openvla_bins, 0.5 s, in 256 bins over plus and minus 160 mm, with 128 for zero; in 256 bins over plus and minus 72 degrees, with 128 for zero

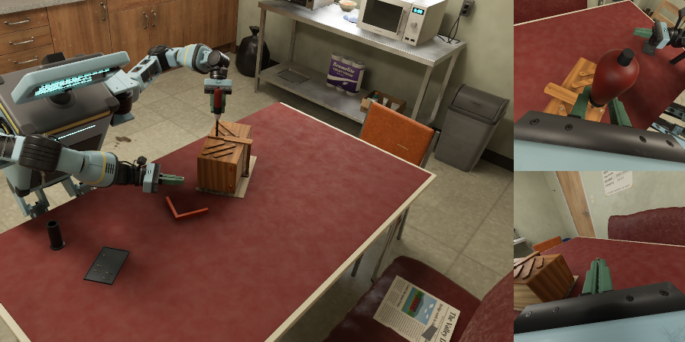R -267 34 1550, 98 11 17, 8 60 -80, 2. L -157 -247 1788, 0 99 -17, -99 -2 -11, 33. Base. Camera 1174, 8 -80 -59

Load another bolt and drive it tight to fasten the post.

128 128 128 128 128 128 0 128 128 128 128 128 128 52 128 128 128
